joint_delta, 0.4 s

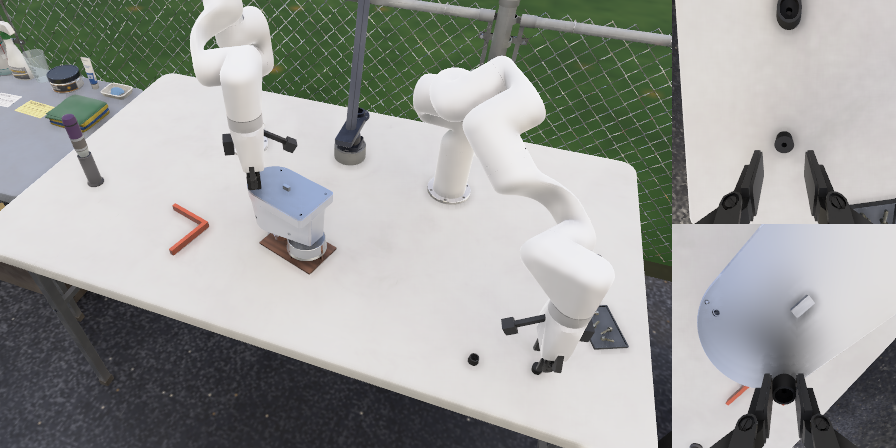R joints 70 -5 -37 122 -4 63 -85, 439 -96 229, 0 0 -100, 87 50 0, 22. L joints 5 44 -44 94 35 57 -129, 580 624 69, 0 0 -100, -98 -21 0, 40. Camera 1255 409 1010, -66 -24 -71, -34 94 0

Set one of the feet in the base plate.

R498505500512503483498479
